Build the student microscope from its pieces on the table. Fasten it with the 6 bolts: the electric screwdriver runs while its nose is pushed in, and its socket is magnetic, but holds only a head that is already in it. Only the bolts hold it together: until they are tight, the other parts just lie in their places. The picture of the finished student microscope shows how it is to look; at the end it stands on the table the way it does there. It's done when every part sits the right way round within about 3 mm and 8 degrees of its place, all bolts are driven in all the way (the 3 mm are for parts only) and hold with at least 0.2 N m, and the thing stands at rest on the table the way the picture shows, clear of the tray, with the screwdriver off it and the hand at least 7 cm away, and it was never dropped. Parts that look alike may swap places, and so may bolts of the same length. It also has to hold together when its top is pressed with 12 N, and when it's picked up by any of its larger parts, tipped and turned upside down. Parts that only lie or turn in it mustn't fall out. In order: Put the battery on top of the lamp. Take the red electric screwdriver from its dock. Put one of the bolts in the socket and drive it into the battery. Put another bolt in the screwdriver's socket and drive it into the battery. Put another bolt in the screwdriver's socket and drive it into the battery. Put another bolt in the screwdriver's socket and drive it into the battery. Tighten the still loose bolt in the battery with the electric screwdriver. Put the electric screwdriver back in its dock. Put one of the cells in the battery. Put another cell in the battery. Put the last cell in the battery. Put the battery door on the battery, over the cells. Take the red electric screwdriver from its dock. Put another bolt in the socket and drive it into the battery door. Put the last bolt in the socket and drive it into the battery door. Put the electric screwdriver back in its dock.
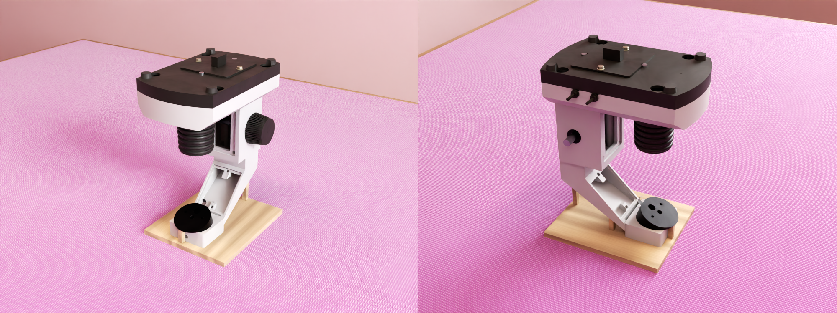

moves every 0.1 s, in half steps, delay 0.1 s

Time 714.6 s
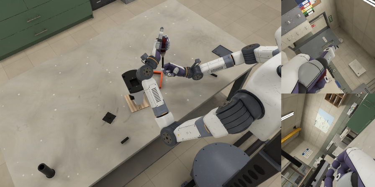C555 R519747459429475435435489575000t517540606i519553608m507544567r490541560l479540555e642734474 L532686461594480527531515406000t568406579i522461577m505465572r489468567l471457573e527746364

R484482485482496514500
R490486491
hold
hold
hold
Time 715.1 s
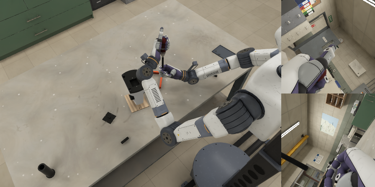C555 R517744457433462436434491575000t517540606i519553608m507544567r490541560l479540555e638735471 L532686461594480527531515406000t568406579i522461577m505465572r489468567l471457573e527746364

hold
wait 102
R501494499499502501500
R501482499494506503500
R504470498492508503500
R504464498490510505500
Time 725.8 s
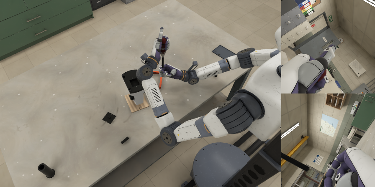C555 R517742457432460439436492577000t517540606i519553608m507544567r490541560l479540555e640736471 L532686461594480527531515406000t568406579i522461577m505465572r489468567l471457573e527746364

R504468498
R501476499496504502500
R500484500
hold
R500498500
